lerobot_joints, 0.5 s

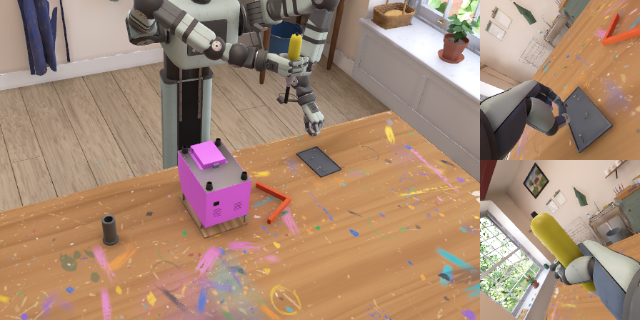R joints 134 9 44 96 -20 25 44, 557 155 480, 2 100 2, 100 -2 -1, 0, tips 12 46 97, 18 39 104, 4 34 101, -9 36 100. L joints 131 27 -4 133 1 51 -18, 442 296 97, 15 3 -99, -97 -19 -16, 0, tips 15 -34 90, 16 -45 91, 6 -37 53, -8 -36 47. Torso joints 723. Base. Camera 1753 -579 1218, -71 32 -63, 37 93 7
{"right_j1.pos": 133.6, "right_j2.pos": 8.8, "right_j3.pos": 44.5, "right_j4.pos": 96.2, "right_j5.pos": -20.0, "right_j6.pos": 25.3, "right_j7.pos": 44.4, "right_grip.pos": 0, "right_thumb_x.pos": 11.7, "right_thumb_y.pos": 46.0, "right_thumb_z.pos": 97.4, "right_index_x.pos": 17.6, "right_index_y.pos": 39.3, "right_index_z.pos": 103.6, "right_middle_x.pos": 4.0, "right_middle_y.pos": 33.6, "right_middle_z.pos": 101.0, "right_ring_x.pos": -9.4, "right_ring_y.pos": 36.0, "right_ring_z.pos": 99.9, "left_j1.pos": 130.6, "left_j2.pos": 27.0, "left_j3.pos": -3.9, "left_j4.pos": 132.6, "left_j5.pos": 1.3, "left_j6.pos": 50.5, "left_j7.pos": -17.9, "left_grip.pos": 0, "left_thumb_x.pos": 14.7, "left_thumb_y.pos": -34.2, "left_thumb_z.pos": 89.7, "left_index_x.pos": 16.0, "left_index_y.pos": -44.6, "left_index_z.pos": 91.1, "left_middle_x.pos": 5.6, "left_middle_y.pos": -37.4, "left_middle_z.pos": 52.7, "left_ring_x.pos": -8.2, "left_ring_y.pos": -35.9, "left_ring_z.pos": 47.3, "t1.pos": 722.8, "forward.pos": 0.0, "left.pos": 0.0, "turn_left.pos": 0.0}

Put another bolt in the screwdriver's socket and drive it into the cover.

{"right_j1.pos": 133.8, "right_j2.pos": 8.9, "right_j3.pos": 44.4, "right_j4.pos": 96.3, "right_j5.pos": -19.8, "right_j6.pos": 25.1, "right_j7.pos": 44.5, "right_grip.pos": 0, "right_thumb_x.pos": 15.7, "right_thumb_y.pos": 62.9, "right_thumb_z.pos": 87.4, "right_index_x.pos": 15.7, "right_index_y.pos": 22.0, "right_index_z.pos": 93.9, "right_middle_x.pos": 4.6, "right_middle_y.pos": 31.6, "right_middle_z.pos": 99.6, "right_ring_x.pos": -10.4, "right_ring_y.pos": 36.0, "right_ring_z.pos": 99.9, "left_j1.pos": 132.7, "left_j2.pos": 34.3, "left_j3.pos": -10.4, "left_j4.pos": 130.9, "left_j5.pos": -18.0, "left_j6.pos": 42.0, "left_j7.pos": -46.8, "left_grip.pos": 0, "left_thumb_x.pos": 15.2, "left_thumb_y.pos": -38.8, "left_thumb_z.pos": 87.4, "left_index_x.pos": 16.9, "left_index_y.pos": -39.6, "left_index_z.pos": 88.0, "left_middle_x.pos": 5.6, "left_middle_y.pos": -37.4, "left_middle_z.pos": 52.6, "left_ring_x.pos": -8.2, "left_ring_y.pos": -36.0, "left_ring_z.pos": 47.2, "t1.pos": 723.0, "forward.pos": 0.0, "left.pos": 0.1, "turn_left.pos": 0.0}
